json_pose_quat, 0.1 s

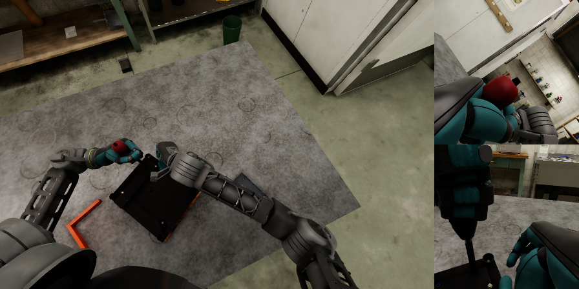R 297 289 96, -32 38 -87, 78 63 -1, 7, tips 18 32 106, 18 63 107, 6 43 74, -10 40 66. L 254 280 228, -15 -99 3, -99 15 -1, 0, tips 35 -64 102, 21 -39 67, 6 -38 67, -9 -35 61. Base. Camera 211 22 736, 33 14 -93, 40 -92 0
{"right": {"position": [0.297, 0.289, 0.096], "rotation": [0.233, -0.419, -0.871, -0.108], "gripper": 0.007, "thumb": [0.018, 0.032, 0.106], "index": [0.018, 0.063, 0.107], "middle": [0.006, 0.043, 0.074], "ring": [-0.010, 0.040, 0.066]}, "left": {"position": [0.254, 0.280, 0.228], "rotation": [0.540, 0.451, -0.530, 0.473], "gripper": 0.000, "thumb": [0.035, -0.064, 0.102], "index": [0.021, -0.039, 0.067], "middle": [0.006, -0.038, 0.067], "ring": [-0.009, -0.035, 0.061]}, "base": [0.000, 0.000, 0.000]}

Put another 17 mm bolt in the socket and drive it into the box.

{"right": {"position": [0.296, 0.289, 0.096], "gripper": 0.006, "thumb": [0.018, 0.031, 0.106]}, "left": {"position": [0.254, 0.279, 0.233], "rotation": [0.531, 0.461, -0.523, 0.481], "thumb": [0.034, -0.066, 0.102], "index": [0.022, -0.047, 0.057], "middle": [0.006, -0.044, 0.058], "ring": [-0.010, -0.043, 0.055]}}
